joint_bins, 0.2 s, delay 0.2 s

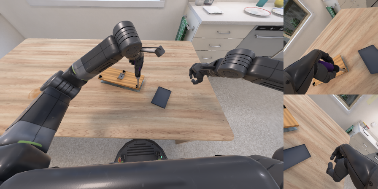R joints 112 76 -110 129 59 -64 61, 433 -299 162, -1 0 -100, 100 0 -1, 1, tips 17 35 106, 18 59 107, 6 43 74, -10 40 66, -21 39 60. L joints 76 14 -59 105 44 -105 54, 481 -10 205, -5 8 -100, -96 26 7, 23, tips 16 -27 124, 24 -65 125, 6 -66 125, -10 -40 60, -22 -41 52. Torso joints 246. Base. Head -3 53. Camera 106 -7 560, 53 -3 -84, -6 -100 0

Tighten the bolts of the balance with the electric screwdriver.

128 128 128 128 128 128 128 3 128 128 128 128 128 128 128 128 128 128 128 128 128 128 128 131 131 116 145 118 127 142 22 128 128 128 128 128 128 128 128 128 128 128 128 128 127 127 128 128 128 128 128 128
